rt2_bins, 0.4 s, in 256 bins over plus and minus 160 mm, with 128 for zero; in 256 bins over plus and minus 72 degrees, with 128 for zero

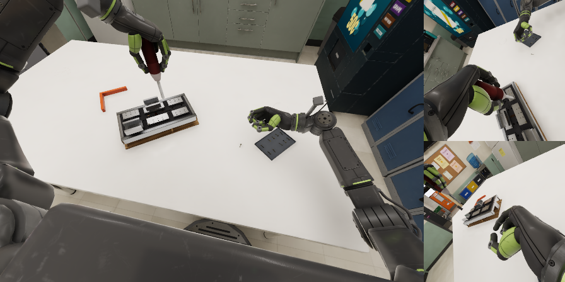R 473 -40 129, -54 81 -25, 84 54 -7, 0, tips 18 37 106, 18 58 108, 7 42 72, -10 41 64, -22 40 56. L 477 261 304, -2 5 -100, -63 77 5, 26, tips 15 -24 124, 24 -64 126, 6 -66 125, -10 -43 57, -22 -42 51. Base. Head 12 56. Camera 93 16 561, 55 11 -83, 21 -98 0

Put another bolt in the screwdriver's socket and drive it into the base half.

0 125 74 93 63 108 116 239 128 125 128 128 130 128 128 129 129 128 128 128 128 128 130 128 128 128 128 128 128 225 128 128 128 128 128 128 128 128 128 128 128 128 128 128 128 128 128 128 128 128
